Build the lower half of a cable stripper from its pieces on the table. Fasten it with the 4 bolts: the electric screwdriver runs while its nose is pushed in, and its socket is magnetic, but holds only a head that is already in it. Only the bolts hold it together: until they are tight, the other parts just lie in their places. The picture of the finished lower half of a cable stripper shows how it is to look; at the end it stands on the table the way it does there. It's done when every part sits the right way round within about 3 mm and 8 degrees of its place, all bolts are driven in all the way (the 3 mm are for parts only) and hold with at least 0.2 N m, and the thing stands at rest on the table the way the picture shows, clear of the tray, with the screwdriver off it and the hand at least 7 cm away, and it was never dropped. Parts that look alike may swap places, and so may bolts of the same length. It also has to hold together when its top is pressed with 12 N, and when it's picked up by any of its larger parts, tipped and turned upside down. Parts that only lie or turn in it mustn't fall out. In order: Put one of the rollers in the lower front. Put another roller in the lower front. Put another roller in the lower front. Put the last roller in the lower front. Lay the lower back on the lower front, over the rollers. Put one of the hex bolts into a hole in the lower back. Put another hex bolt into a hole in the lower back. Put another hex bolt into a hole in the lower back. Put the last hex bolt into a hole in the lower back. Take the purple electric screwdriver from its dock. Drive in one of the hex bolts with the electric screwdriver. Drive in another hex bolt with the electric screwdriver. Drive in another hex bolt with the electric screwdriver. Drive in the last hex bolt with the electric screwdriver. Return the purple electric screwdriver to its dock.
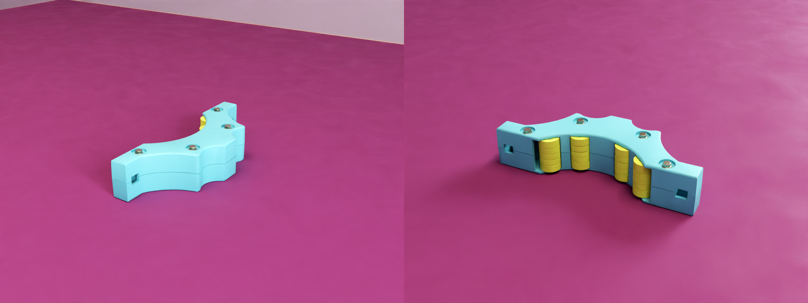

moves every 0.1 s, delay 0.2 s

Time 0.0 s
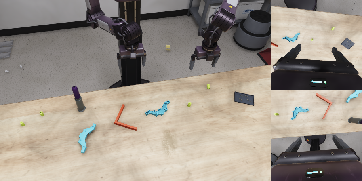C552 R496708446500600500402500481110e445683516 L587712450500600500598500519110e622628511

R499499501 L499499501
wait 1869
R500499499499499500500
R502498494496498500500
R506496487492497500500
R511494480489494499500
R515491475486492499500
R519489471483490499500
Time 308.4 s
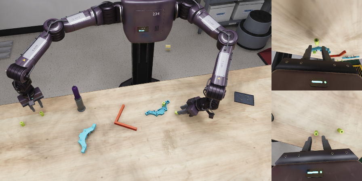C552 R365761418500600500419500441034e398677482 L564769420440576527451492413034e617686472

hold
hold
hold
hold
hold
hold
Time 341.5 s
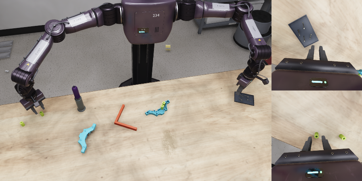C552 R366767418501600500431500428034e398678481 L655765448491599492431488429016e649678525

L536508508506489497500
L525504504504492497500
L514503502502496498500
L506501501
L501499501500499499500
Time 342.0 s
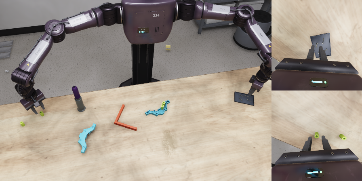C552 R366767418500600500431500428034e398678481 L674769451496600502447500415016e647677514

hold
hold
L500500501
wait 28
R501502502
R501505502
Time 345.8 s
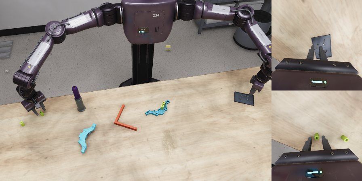C552 R366771418501600500431501428034e399680481 L675769451497600502447500415016e647677514

R499504501500500500500
R500502502
R501501502
hold
hold
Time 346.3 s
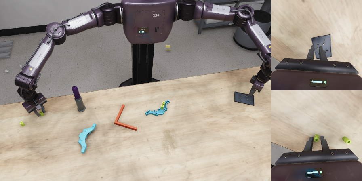C552 R365774418500600500431500428026e399681480 L675769451497600502447500415016e647677514

R500499501500500500474
hold
hold
hold
hold
hold
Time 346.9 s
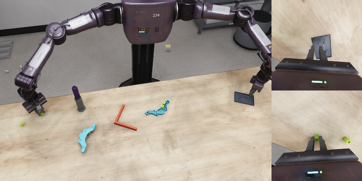C552 R365775418500600500431500428016e399681480 L675769451497600502447500415016e647677514

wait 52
R501498501
R501495501
R502490500
R506484499500499500500
R513481497500498500500
R524482494500496500500
R534485490500494500500
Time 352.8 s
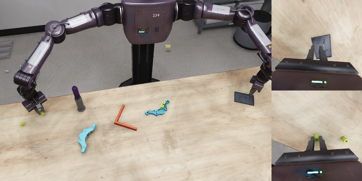C552 R368769417500600500431500427016e398680481 L675769451497600502447500415016e647677514

R542490485500492500500
R545494484500491500500
R547495484500490500500
R547494486500490500500e509494487
R547492486500491499500e512489484
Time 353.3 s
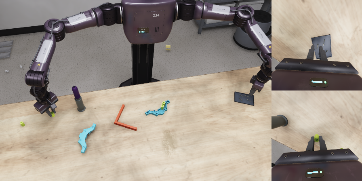C552 R388764410500600500442500418016e398677481 L675769451497600502447500415016e647677514

R548491486500491499500
R549494488500491500500
R549497492500490500500e514495483
R550497497500490499500
R552497501500490499500e513490487
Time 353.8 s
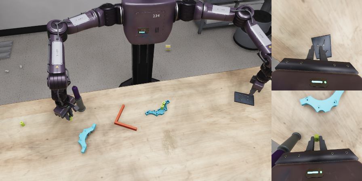C552 R415761403499600500458500409016e404673474 L675769451497600502447500415016e647678514

R552499503500490500500
R551499502500490500500
R551500502500490499500e519497483
R550499502500490499500
R549498503500490500500
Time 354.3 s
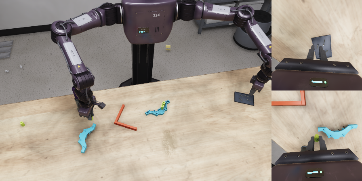C552 R444760403500600500476500403016e411670467 L675769451497600502447500415016e647678514

R549497503500490500500
R549497503500490500500e528494481
R549498504500490499500e532489482
R550501509500491499500
R549503514500491500500
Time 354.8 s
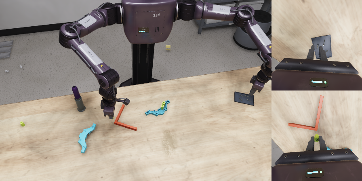C552 R472759404500600500495500400016e423667458 L675769451497600502447500415016e647677514

R548503518499490500500e528500488
R546503521499490499500
R547502522500491499500
R547502520500491500500
R546503518500491500500
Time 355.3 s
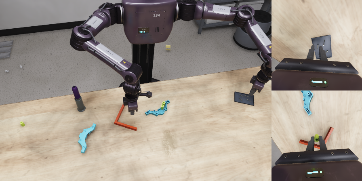C552 R499761413500600500513500401016e438665451 L675769451497600502447500415016e647677514

R542504517500492500500e535502493
R533504514500493499500
R524504511500494499500
R514505508
R507504505500499500500
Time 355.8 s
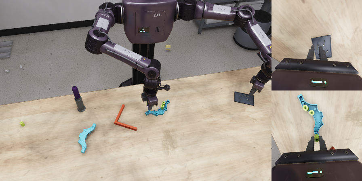C552 R521763422500600500528500404016e455667447 L675769451497600502447500415016e647677514

R503503502
hold
hold
hold
hold
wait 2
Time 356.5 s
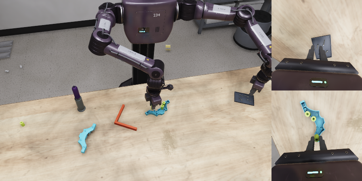C552 R525765423500600500530500405016e459668447 L675769451497600502447500415016e647677514

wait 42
R499501500502500499500
R499504500508500498500
R499507499512500497500
R498510499513500497500
R498510499510500497500
R499508500505500498500
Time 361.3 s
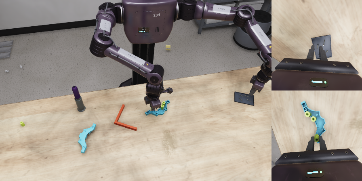C552 R524767422503599513530511405016e460671446 L675769451497600502447500415016e647677514

R499506501
R499506502
R499505501
R499504500
R500502501
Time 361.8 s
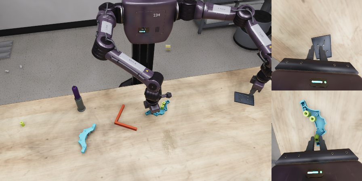C552 R524772422505598520530518406016e462675446 L675769451497600502447500415016e647677514

R500501502
R499500504
R499500505
R499500504
R500500503498500501500
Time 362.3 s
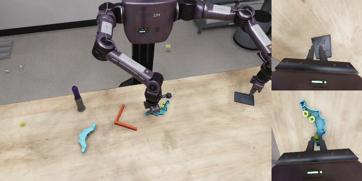C552 R524773423505598520530517406016e462676446 L675769451497600502447500415016e647677514

R500500503494500502500
R500500503490500502500
R499500503488500502500
R499500501489500502500e502494501
R500500500492500502500
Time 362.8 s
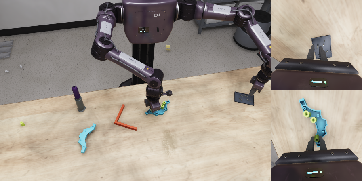C552 R525773424502600509530508405016e461675446 L675769451497600502447500415016e647677514

R499500500
hold
R498501501
hold
hold
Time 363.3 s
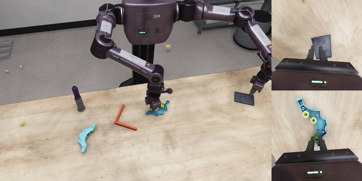C552 R525774424500600500530500405016e461673446 L675769451497600502447500415016e647678514

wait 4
R499500501500500500515
R499500501500500500508
hold
hold
hold
R499499501
hold
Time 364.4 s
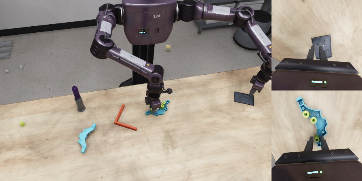C552 R525774424500600500530500405024e461673446 L675769451497600502447500415016e647678514

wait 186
R499497501
R499493501
R495489500
R488487497500500501500
R480487492499500502510
R470488486499500504500
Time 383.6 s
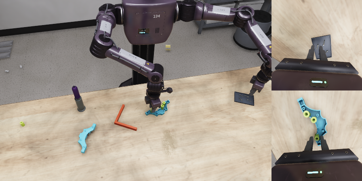C552 R524771424500600500530500405024e460672446 L675769451497600502447500415016e647678514

R460490483499500505500
R453494481498500505500
R450496480498500506500e484492504
R451495479498500506500
R452494479498500506500
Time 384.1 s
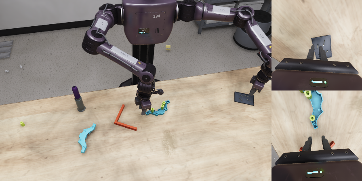C552 R507766416493600498530500405034e451668448 L675769451497600502447500415016e647678514

R450496480498500506500
R449497481498500506500
R450495482498501507500e491495504
R451495486498501507500
R450497490498500506500
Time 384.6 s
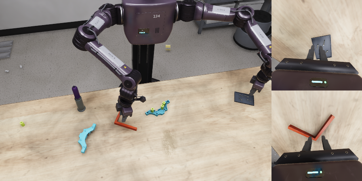C552 R480764404482598494530500405034e441664451 L675769451497600502447500415016e647678514

R447498493498500506500
R446497495498500506500e486496507
R447496496498500507500
R448495495498500507500
R447496495498501506500
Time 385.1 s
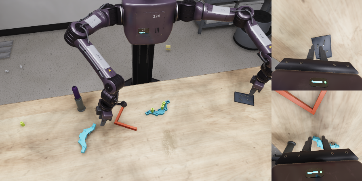C552 R452763397470595491529500404034e432662455 L675769451497600502447500415016e647678514

R448498495498501506500
R448500495498500507500e483513507
R446500494498500507500e481518507
R444500494498500506500e482518508
R444500495498500506500e483517509
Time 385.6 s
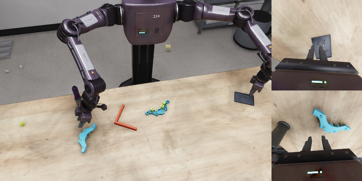C552 R424761394459590488529500404034e422663460 L675769451497600502447500415016e647679514

R445501500498500507500
R446501504497500507500e484512512
R448501507497500506500e482514515
R449501510498500506500e481515517
R449503512498500506500
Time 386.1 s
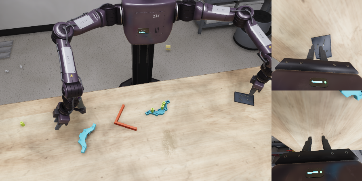C552 R393762392448584485528501404034e411671466 L675769451497600502447500415016e647679514

R448505512498500506500e486513516
R449504510498500506500 Le499501496
R448502510498501506500e490509512
R451501510497500506500 Le499497495
R455505513498500505500
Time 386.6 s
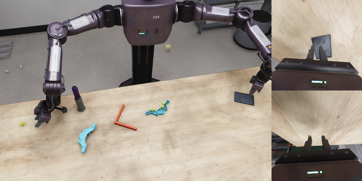C552 R365764397439577483528501404034e402677476 L675769451497600502448500415016e647679514

R467503507498500504500
R478501504499500503500
R487501504
hold
hold
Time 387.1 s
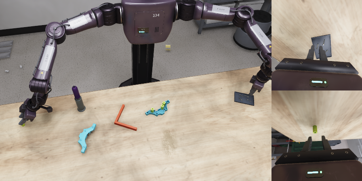C552 R344765401433571481528500404034e398681481 L675769451497600502448500415016e647678514

hold
hold
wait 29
R500501501
R500504501
R501507502
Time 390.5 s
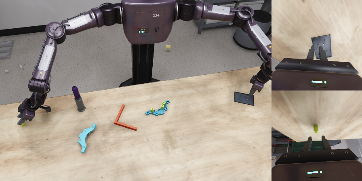C552 R343766401433571481528500404034e398681481 L675769451497600502447500415016e647678514

R501509503499500501500
R501510503
R501510502500500500492
R501508501
R500506501
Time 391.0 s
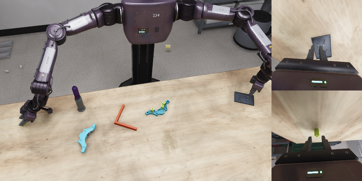C552 R343770402432570480528500404034e399683481 L675769451497600502447500415016e647678514

R500504501
R501502501
hold
hold
R500499501500500500474
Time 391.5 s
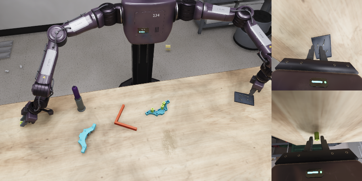C552 R343773402432571480528500404026e400685479 L675769451497600502447500415016e647678514

hold
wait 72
R500498501
R500495501
R502491501
R506487499501500499500
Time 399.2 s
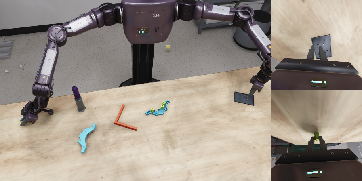C552 R343773402432571480528500404016e400685479 L675769451497600502447500415016e647678514

R512484497502500497500
R521484493505499495500
R529487489507498493500
R538492485509498491500
R544495483510497490500
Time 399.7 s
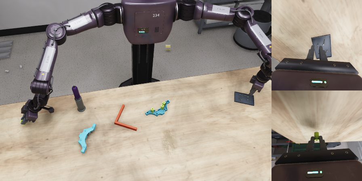C552 R348767400435574483529502404016e400682479 L675769451497600502447500415016e647678514

R547497484510497489500
R548497486510497489500
R549497491510497489500
R550498497510497488500
R550499504510496487500
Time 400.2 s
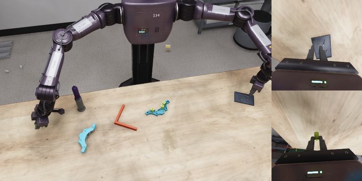C552 R372764391451587494535514407016e412681465 L675769451497600502447500415016e647678514

R551499510511496487500e521495485
R552499513510496487500e520489487 Le499500496
R552498515510496487500e518486489
R552499517510496486500
R551501519509496486500
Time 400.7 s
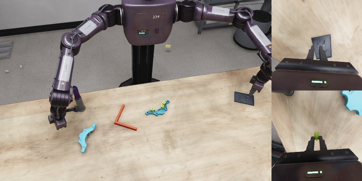C552 R400764393472596509546522414016e423678457 L675769451497600502448500415016e647679514

R552499517509496486500
R553498516509496485500
R554498516508496485500
R554499518508496485500e516492494
R553500518508496485500e519491493
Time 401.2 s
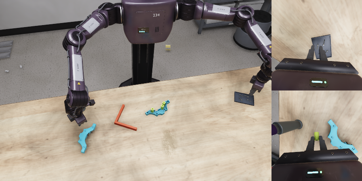C552 R430763401496597525559523422016e429672454 L675769451497600502447500415016e647678514

R551501516508496485500
R552502515507497485500e517502493
R551503515507497485500
R550503513507496485500
R548507509506497485500
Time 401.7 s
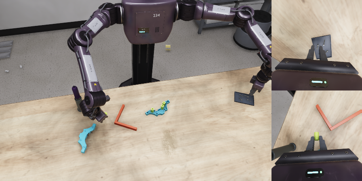C552 R459763410520589540570516430016e436669451 L675769451497600502447500415016e647678514

R546512506505498485500
R542517505505498486500
R535519504504498489500
R526519504503499492500
R515516504501499495500
